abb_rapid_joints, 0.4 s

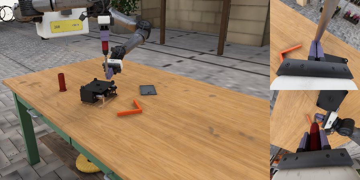R joints 99 10 -91 71 99 -93 -3, 592 2 1146, -1 0 -100, -90 44 1, 30. L joints 68 34 -95 99 14 -20 -119, 581 14 948, 57 -71 -42, -78 -62 0, 1. Torso joints 379. Base. Camera 1633 -539 1363, -76 52 -39, 57 82 -2
T_ROB_R: MoveAbsJ [99.2,9.8,-91.2,70.8,98.7,-93.4,-2.8], vmax, fine, tool0;
T_ROB_R: g_MoveTo 30.1;
T_ROB_L: MoveAbsJ [67.8,33.9,-95.4,99.3,13.6,-19.7,-119.4], vmax, fine, tool0;
T_ROB_L: g_MoveTo 1.1;
Set_torso [378.9];
Set_base [0.0,0.0,0.0];

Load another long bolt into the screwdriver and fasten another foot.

T_ROB_R: MoveAbsJ [100.7,9.7,-93.1,70.6,100.5,-92.1,21.9], vmax, fine, tool0;
T_ROB_R: g_MoveTo 0.4;
T_ROB_L: MoveAbsJ [68.4,34.0,-95.6,99.6,14.0,-19.8,-119.4], vmax, fine, tool0;
T_ROB_L: g_MoveTo 0.0;
Set_torso [375.6];
Set_base [0.1,-0.2,0.0];
